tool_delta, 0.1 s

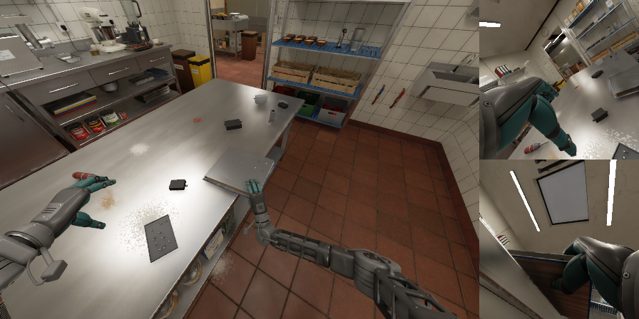R 40 618 422, -28 7 96, -3 -100 6, 19, tips 15 26 124, 20 60 124, 4 60 124, -13 60 121. L -371 404 215, -1 87 50, -1 50 -87, 96, tips 15 12 123, 22 -106 124, 4 -106 125, -12 -107 122. Base. Head -21 47. Camera 1415, 0 73 69, 100 0 0

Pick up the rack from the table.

R500526502506500500485t504545478i499478490m501489495r500495499 L500499500500500500499t500500500i500501500m500500500 E499500
